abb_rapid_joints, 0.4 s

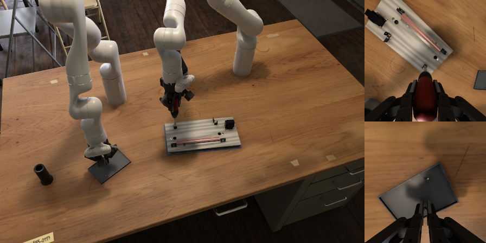R joints -22 35 -5 121 7 24 9, 411 -442 38, 0 0 -100, -5 -100 0, 6. L joints 93 48 64 83 -42 75 -57, 331 -121 174, 3 2 -100, 50 -86 0, 32. Camera 1155 -357 1109, -60 20 -77, 31 95 0
T_ROB_R: MoveAbsJ [-21.6,34.7,-4.9,121.1,6.5,24.3,8.6], vmax, fine, tool0;
T_ROB_R: g_MoveTo 5.8;
T_ROB_L: MoveAbsJ [93.1,48.0,64.1,83.1,-42.2,75.0,-56.6], vmax, fine, tool0;
T_ROB_L: g_MoveTo 32.0;

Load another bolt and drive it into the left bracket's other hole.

T_ROB_R: MoveAbsJ [-20.8,36.3,-4.7,119.3,6.4,24.6,8.1], vmax, fine, tool0;
T_ROB_R: g_MoveTo 0.0;
T_ROB_L: MoveAbsJ [92.5,48.3,63.9,82.5,-42.3,75.3,-56.5], vmax, fine, tool0;
T_ROB_L: g_MoveTo 0.0;
